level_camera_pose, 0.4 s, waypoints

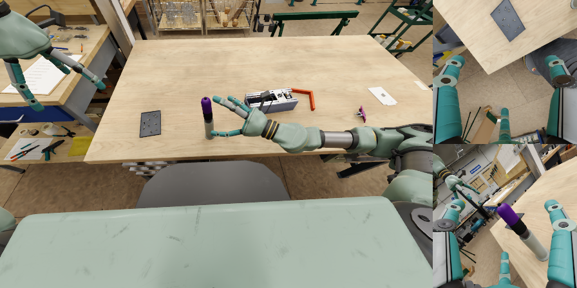R 16 365 331, -89 1 46, 17 93 32, 142, tips 0 -82 146, 71 41 147, -71 41 147. L -391 257 321, 0 100 0, 100 0 5, 142, tips 0 82 147, 71 -41 147, -71 -41 147. Base. Camera 562, 0 87 49, 100 0 0
R504591333411501546517593532142t500500500i500500500m500500500 L402564330500600500600500505142t500500500i500500500m500500500 B500500500

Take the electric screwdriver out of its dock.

R504597332411497546518589542142
